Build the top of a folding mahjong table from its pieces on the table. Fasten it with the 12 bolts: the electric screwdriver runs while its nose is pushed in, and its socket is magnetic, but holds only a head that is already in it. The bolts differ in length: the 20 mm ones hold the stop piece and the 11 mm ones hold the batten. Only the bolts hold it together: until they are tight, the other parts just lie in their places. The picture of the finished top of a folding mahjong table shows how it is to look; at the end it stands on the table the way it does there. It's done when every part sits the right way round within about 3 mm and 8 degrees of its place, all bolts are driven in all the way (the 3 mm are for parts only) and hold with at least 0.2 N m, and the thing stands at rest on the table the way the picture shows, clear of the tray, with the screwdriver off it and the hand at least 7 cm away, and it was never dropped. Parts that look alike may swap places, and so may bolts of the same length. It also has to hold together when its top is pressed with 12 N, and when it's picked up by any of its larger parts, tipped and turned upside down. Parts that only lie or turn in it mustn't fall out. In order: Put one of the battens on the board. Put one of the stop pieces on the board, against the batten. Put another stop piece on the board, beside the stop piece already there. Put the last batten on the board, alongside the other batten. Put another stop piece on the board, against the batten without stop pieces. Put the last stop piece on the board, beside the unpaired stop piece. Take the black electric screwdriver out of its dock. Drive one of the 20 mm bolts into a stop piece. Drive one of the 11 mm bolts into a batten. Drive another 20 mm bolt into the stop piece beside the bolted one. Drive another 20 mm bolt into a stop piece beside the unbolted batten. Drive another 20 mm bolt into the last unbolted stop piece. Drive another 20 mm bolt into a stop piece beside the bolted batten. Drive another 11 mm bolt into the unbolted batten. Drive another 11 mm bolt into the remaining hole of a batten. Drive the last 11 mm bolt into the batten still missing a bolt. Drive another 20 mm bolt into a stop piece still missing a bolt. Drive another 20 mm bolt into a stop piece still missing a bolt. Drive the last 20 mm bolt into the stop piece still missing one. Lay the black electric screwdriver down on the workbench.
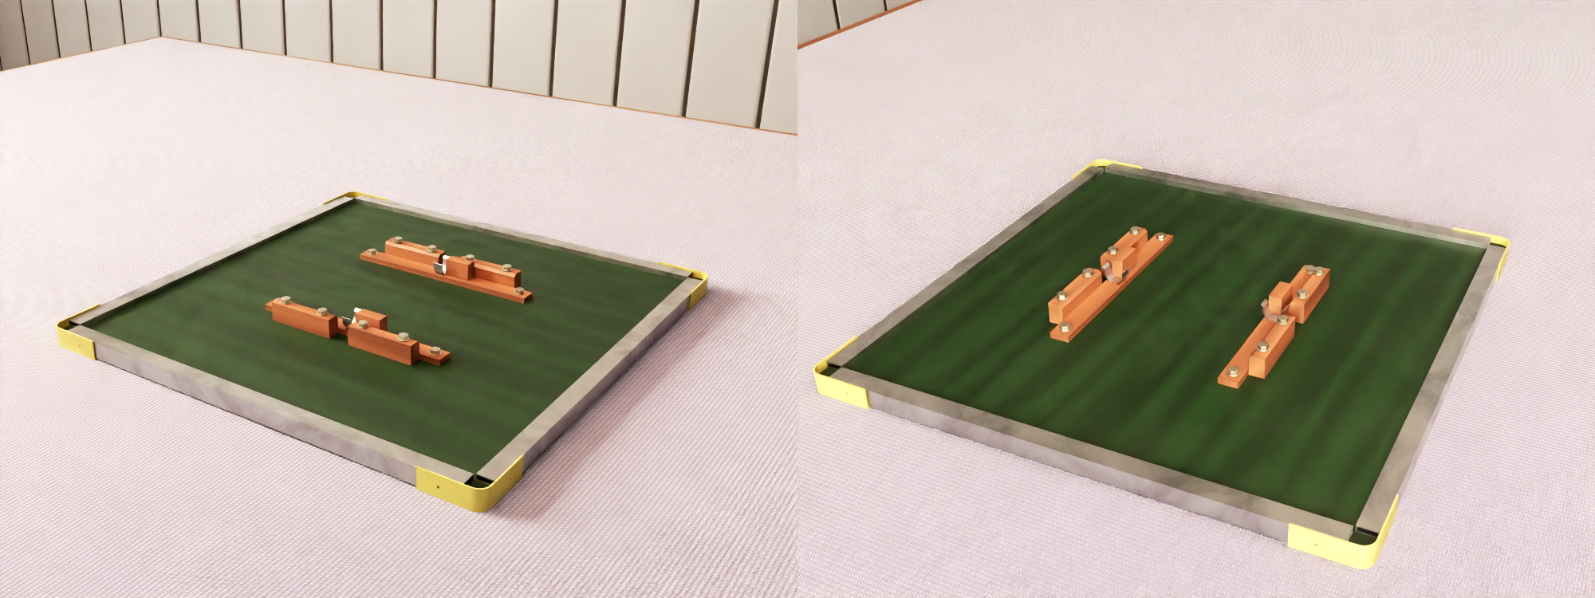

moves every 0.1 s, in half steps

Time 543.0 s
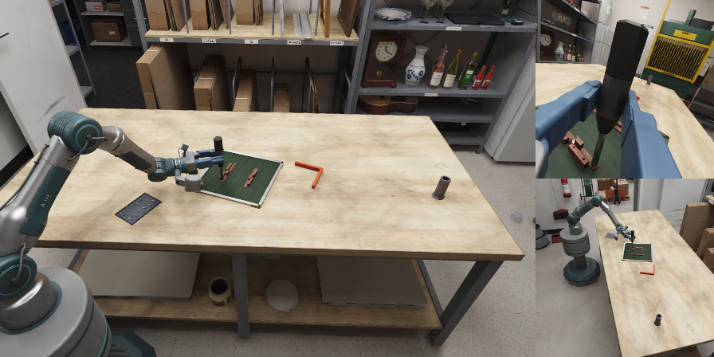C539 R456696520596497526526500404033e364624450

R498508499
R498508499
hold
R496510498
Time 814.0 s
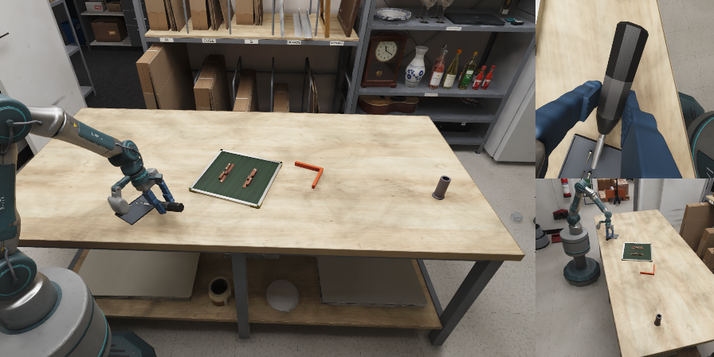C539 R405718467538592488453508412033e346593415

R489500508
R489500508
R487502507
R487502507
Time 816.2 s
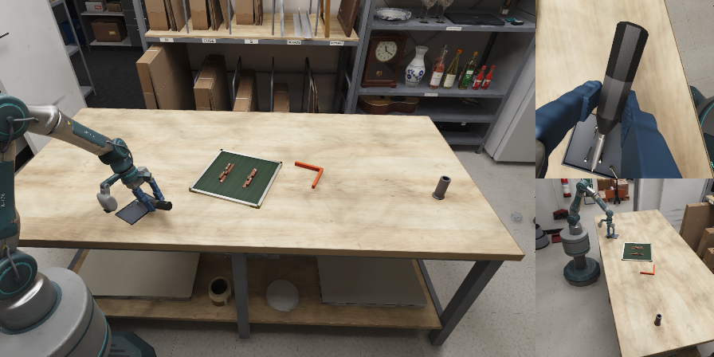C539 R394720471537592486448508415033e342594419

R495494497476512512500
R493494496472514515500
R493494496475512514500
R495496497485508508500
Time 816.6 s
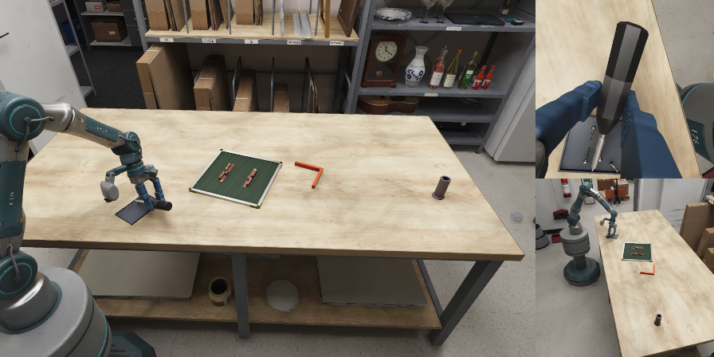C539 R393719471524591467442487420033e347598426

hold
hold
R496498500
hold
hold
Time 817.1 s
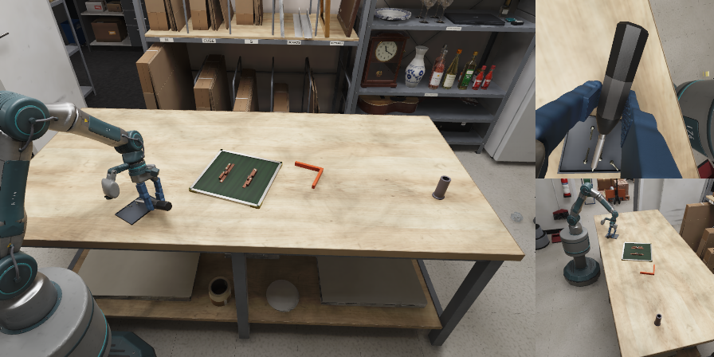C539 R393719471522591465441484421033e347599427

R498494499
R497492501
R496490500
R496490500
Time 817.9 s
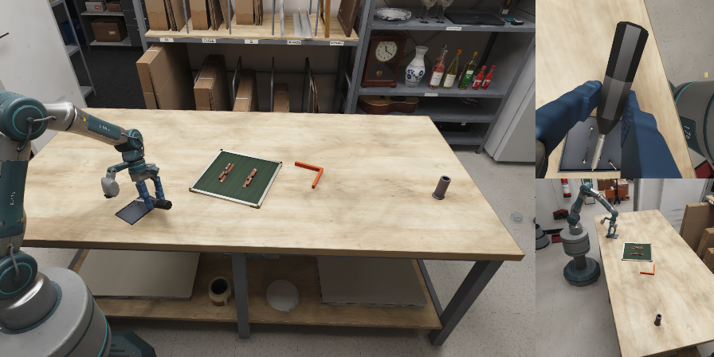C539 R394717470523591465441484421033e347598426

R514478473
R514478469
R509484478
hold
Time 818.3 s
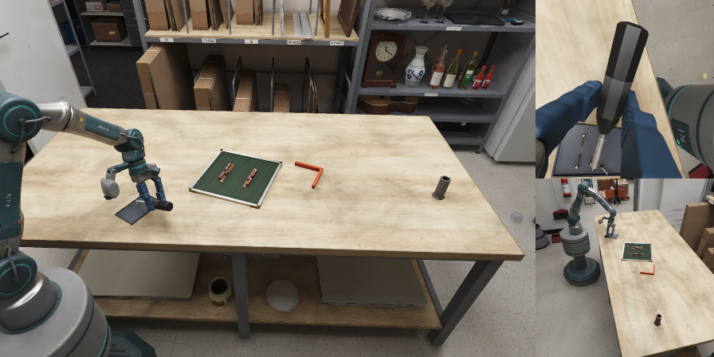C539 R396714465523591465441485421033e347596421

hold
hold
hold
hold
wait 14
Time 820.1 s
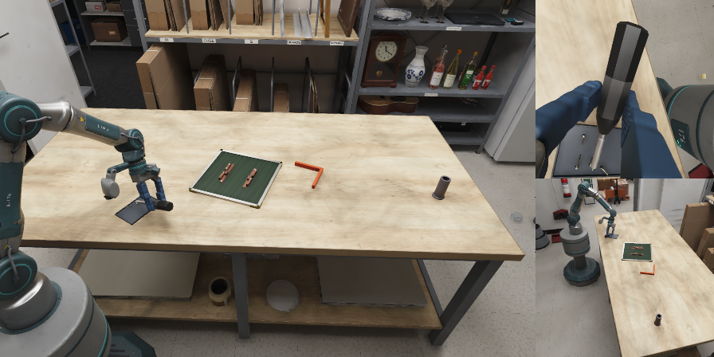C539 R396714465523591465440484421033e347596422

hold
hold
hold
hold
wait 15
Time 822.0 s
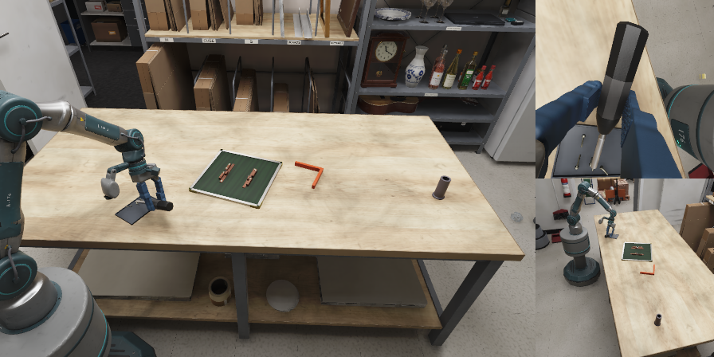C539 R396714465523591465440484421033e347596422

hold
hold
hold
hold
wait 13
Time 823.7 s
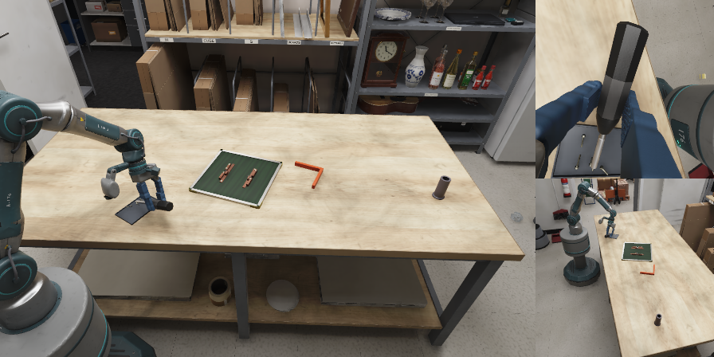C539 R396714465523591465440484421033e347596422

hold
hold
hold
hold
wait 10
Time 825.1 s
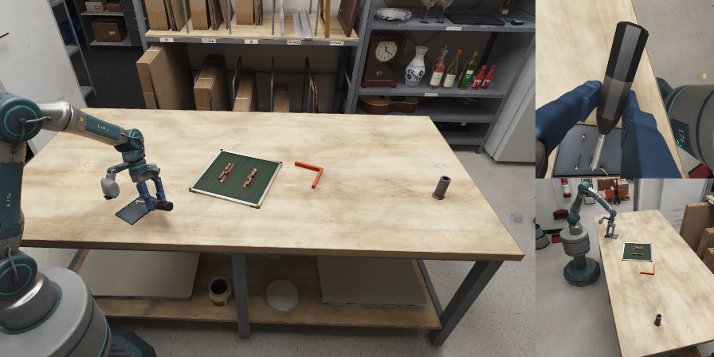C539 R396714465523591465440484421033e347596422

hold
R498492499
R502482501498498499500
R509470509497496496500
R523464525496490491500
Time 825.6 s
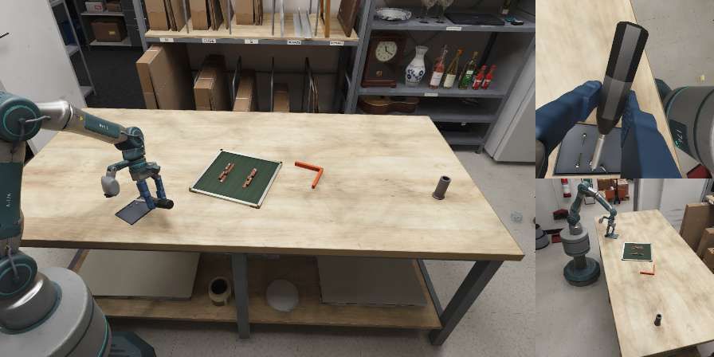C539 R397711466524590464441484421033e347596421

R536462543493482483500
R544462554491476478500
R548460560490474475500
R550462564491474473500
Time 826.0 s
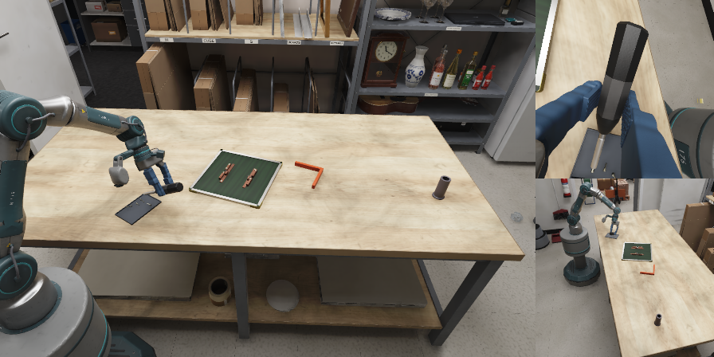C539 R405705475538585464450486414033e346599427

R553464568492472471500
R557464572494472472500
R561464578494472472500
R566466581497472471500
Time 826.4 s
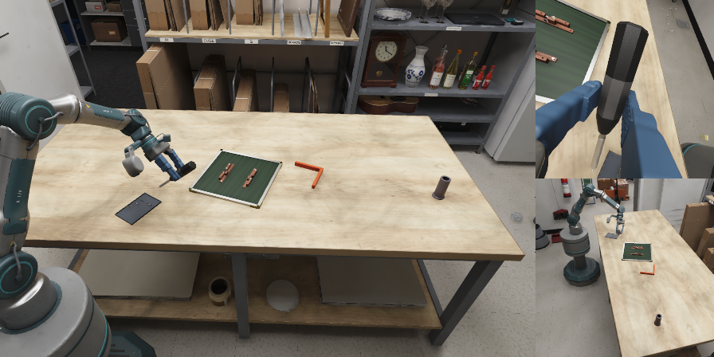C539 R419697492562572469467488406033e347604435

R568468582497472471500
R570470583499474470500
R571474586499474470500
R571474586501472471500
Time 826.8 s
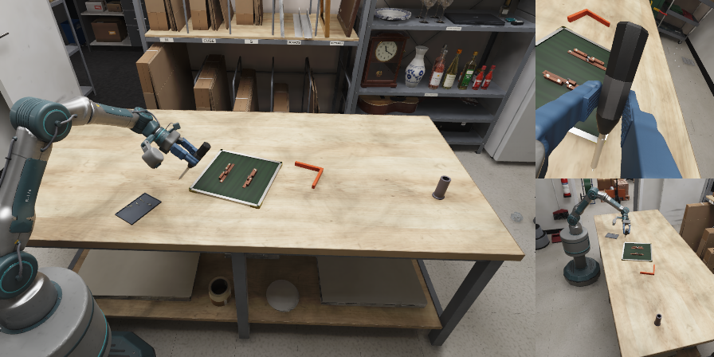C539 R434692510580557481483491402033e350611443

R568474582501472471500
R565474578504472471500
R563478575505472469500
R558480570507472470500
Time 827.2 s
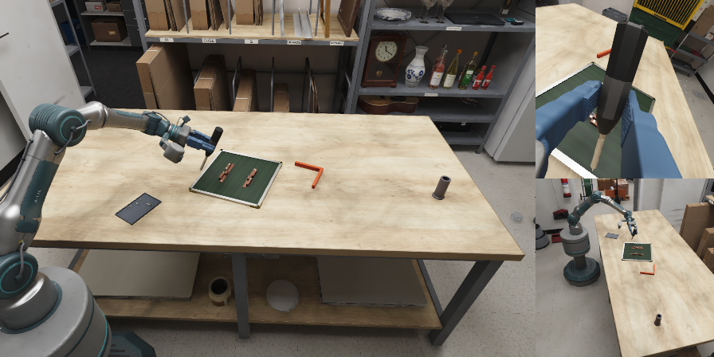C539 R448688527592539498501494400033e355619450

R551482567506472471500
R543482560508472471500
R539486551510474471500
R533488541510474471500
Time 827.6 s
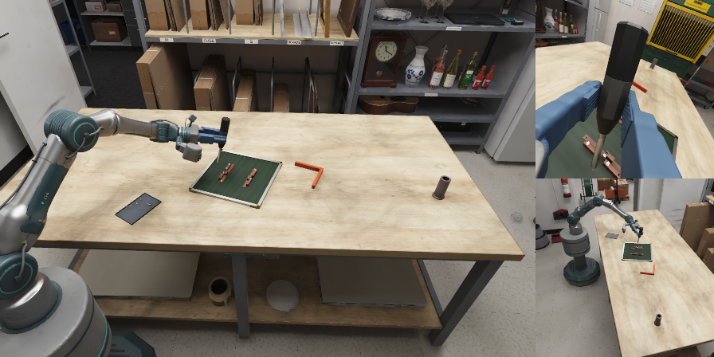C539 R458686540597519517518497402033e360626453

R526492533509474473500
R520494526510478476500
R519498521509482482500
R516504517506486488500
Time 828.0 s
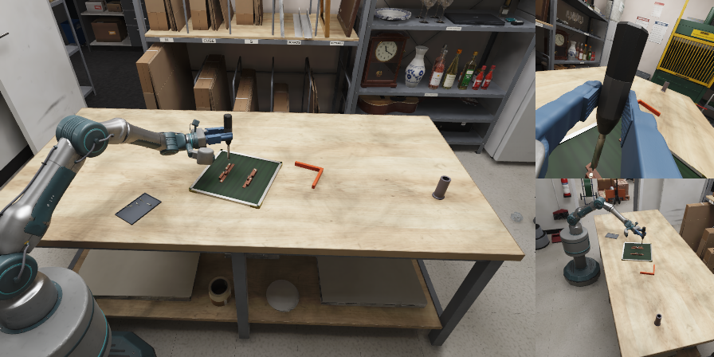C539 R463685547594502534534499406033e365631455

R515510510505490491500
R508514506
R504512502
R498504499
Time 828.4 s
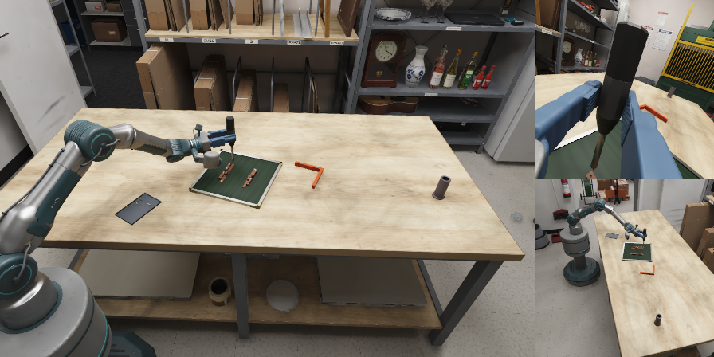C539 R466689549593498538538499407033e368635456

hold
R497496496502500501500
hold
R498494499
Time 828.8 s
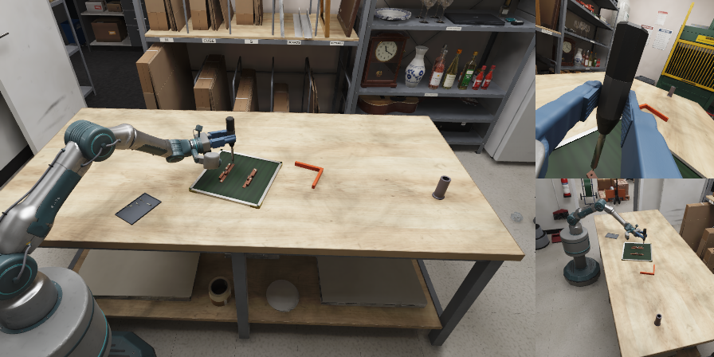C539 R466689549593498538538500407033e368635456

hold
hold
hold
hold
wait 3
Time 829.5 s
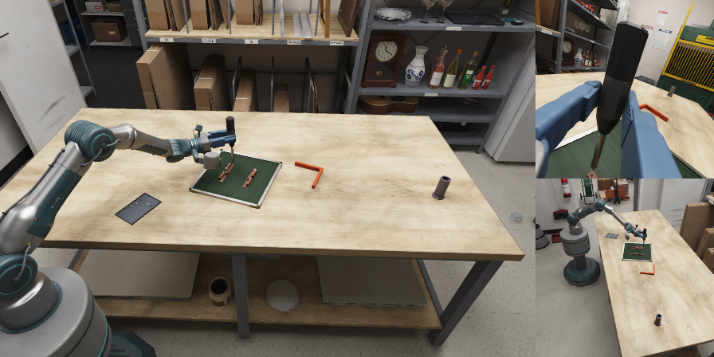C539 R466689549593498538538500407033e368635456

hold
hold
hold
hold
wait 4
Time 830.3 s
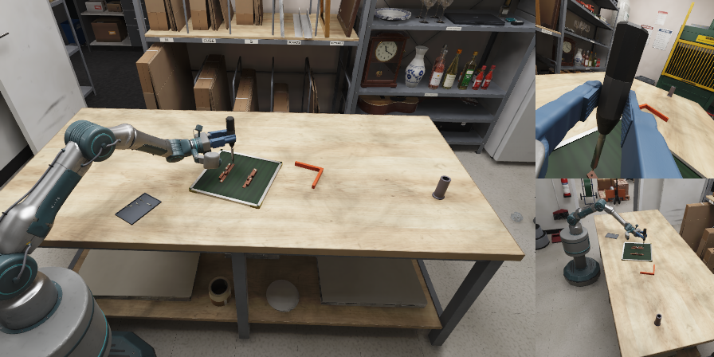C539 R466689549593498538538500407033e368635456

hold
hold
hold
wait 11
R499496497
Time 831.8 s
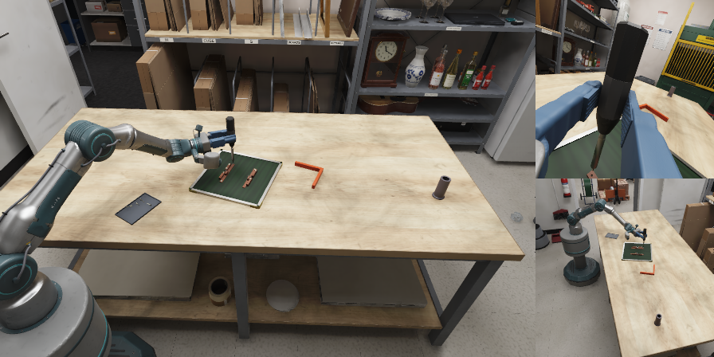C539 R466689549593498538538500407033e368635456

R497500496
R497504496
R497506496
R497506496
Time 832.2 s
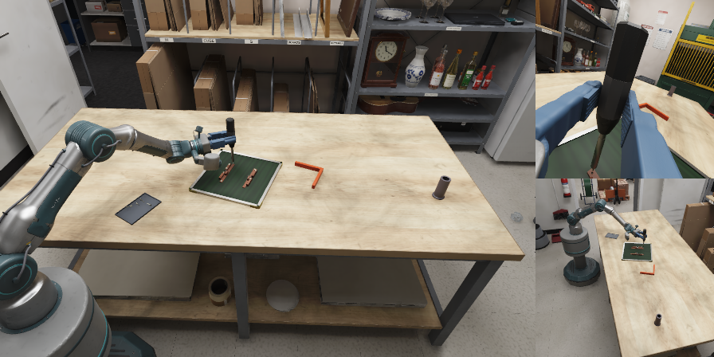C539 R466691549593498538538500407033e368636457

R497506496
R497506496
hold
hold
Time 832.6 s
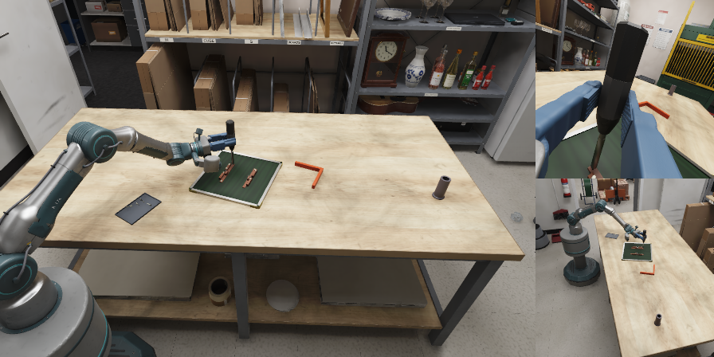C539 R466693549593498538538500407033e368637457

hold
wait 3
R499498497
R499500497
R499502497
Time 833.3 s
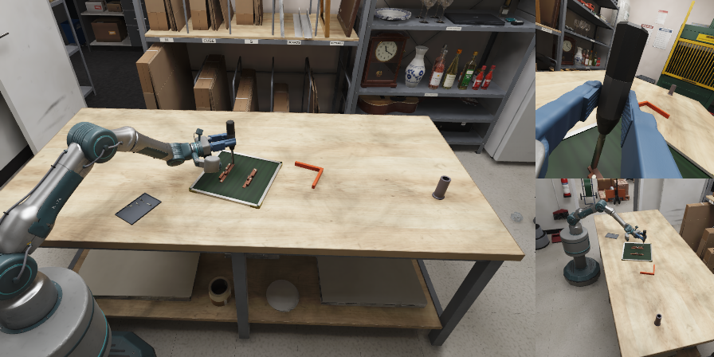C539 R466694549593498538538500407033e368637457

R497502496
R497504496
R497508496
R497510496
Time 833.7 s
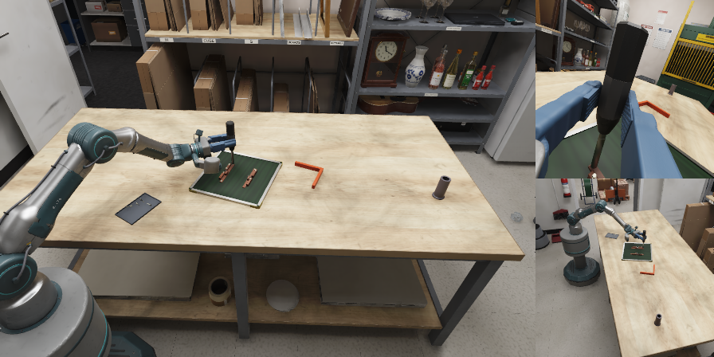C539 R466694548593497538538500407033e369638458

R497512496
hold
R498510499
hold
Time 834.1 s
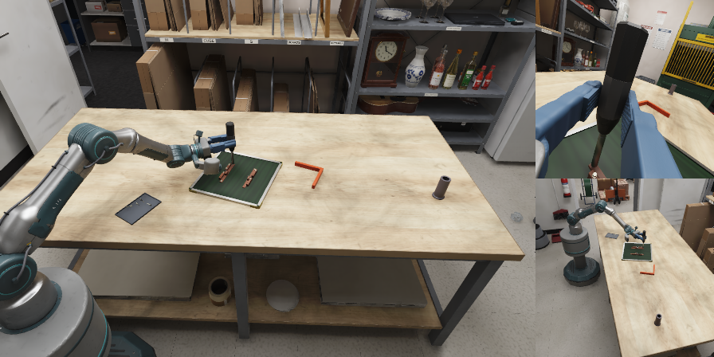C539 R466695548593497538538501407033e369639458

hold
hold
hold
hold
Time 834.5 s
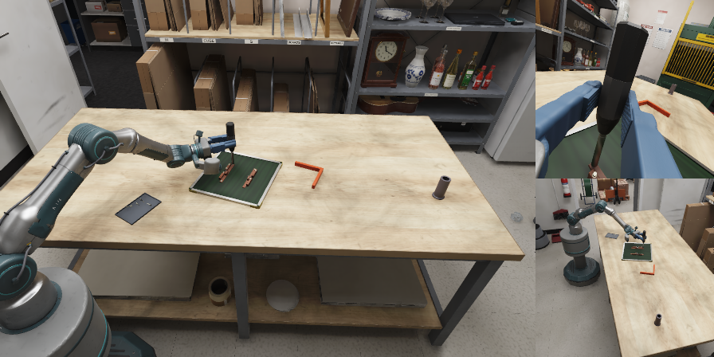C539 R466695548593497538538500407033e369639458

R497510496
hold
hold
R498510499
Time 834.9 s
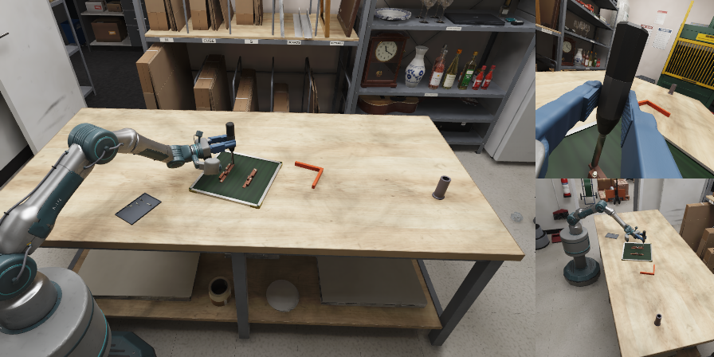C539 R466695548593497538538501407033e369639458

hold
hold
R499510497
hold
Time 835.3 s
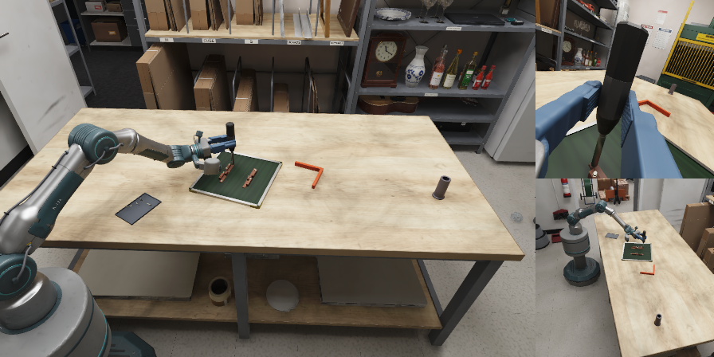C539 R466695548593497538538500407033e369639458

R497510496
hold
hold
hold
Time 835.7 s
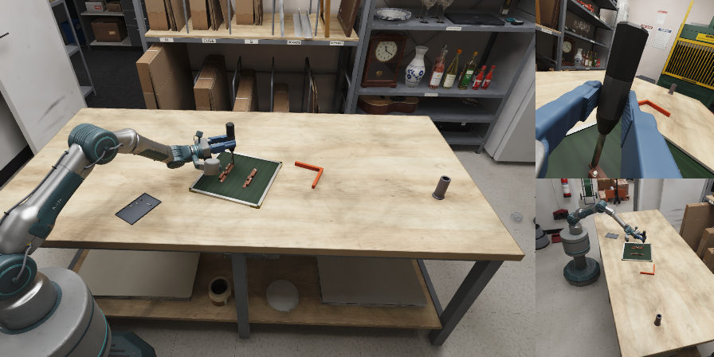C539 R466696548593497538538501407033e369639458

hold
hold
hold
hold
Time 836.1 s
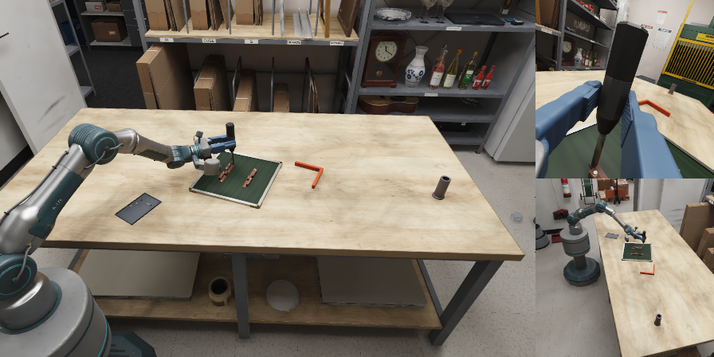C539 R466696548593497538538501407033e369639458

R496508498
hold
R496510498
hold
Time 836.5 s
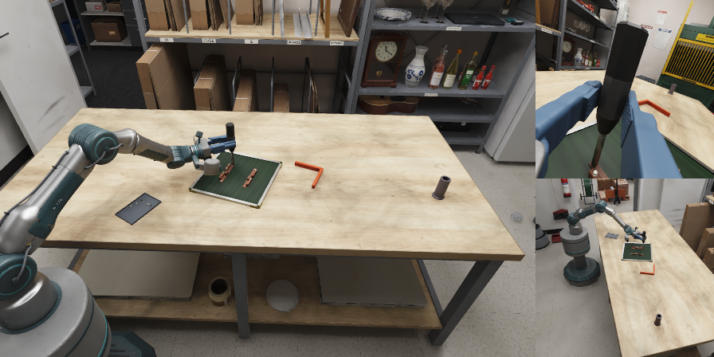C539 R466696548593497538538501407033e369639458

hold
hold
R498508499
hold
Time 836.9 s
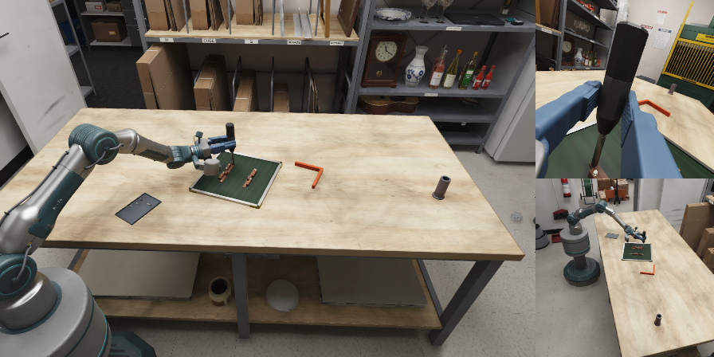C539 R466696548593497538538500407033e369639458

hold
hold
hold
hold
R497506496
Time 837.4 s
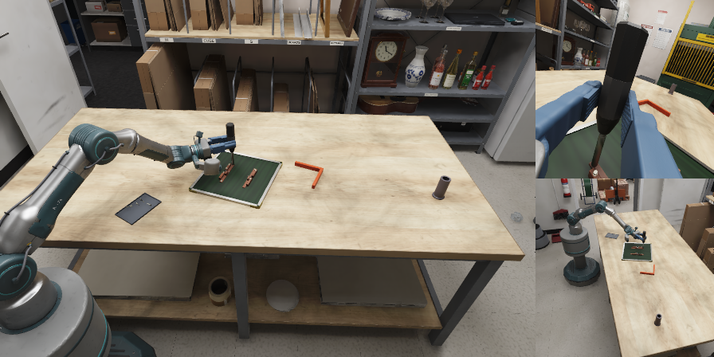C539 R466696548593497538538500407033e369639458

R499498497499500502500
R506490496501500507500
R521496490506500519500
R532504485510500530500
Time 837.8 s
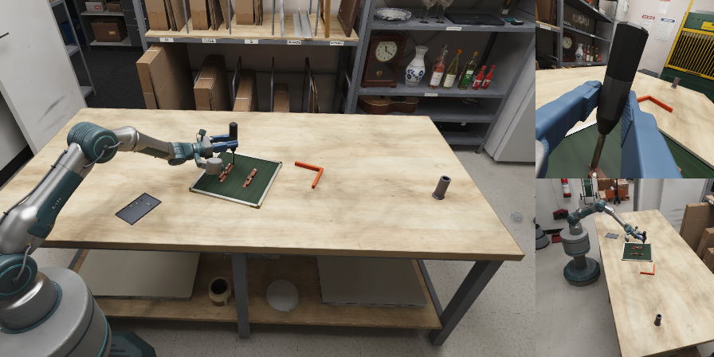C539 R469696547592506538538507408033e369637456

R538508483511500535500
R537510485511500535500
R538514483511502535500
R535514484510502534500
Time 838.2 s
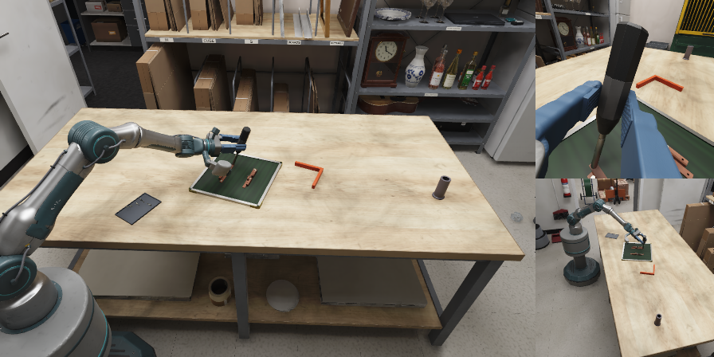C539 R477699545588528539533525409033e373633451

R530512486508500529500
R526508489507498522500
R523498489507500517500
R522486491506500514500
